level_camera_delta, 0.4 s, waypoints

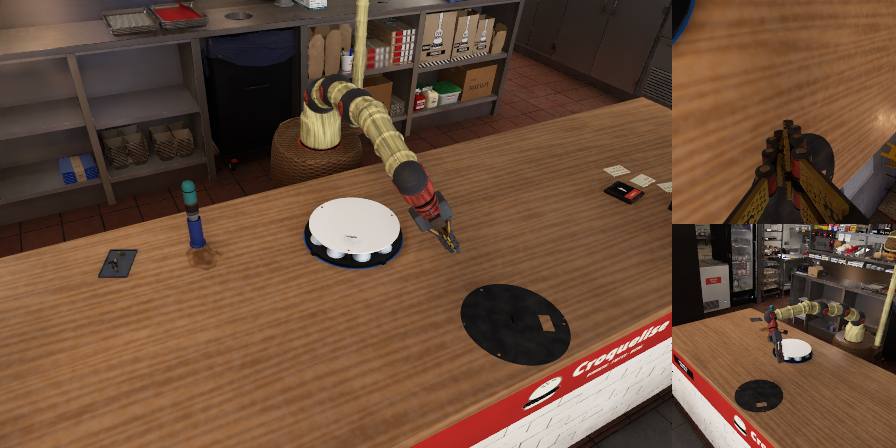R 341 875 1058, 52 84 13, 82 -54 20, 0. Base. Camera 988, 2 61 79, 100 -3 0

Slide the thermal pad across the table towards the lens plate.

R559514434499551474500 B500501500
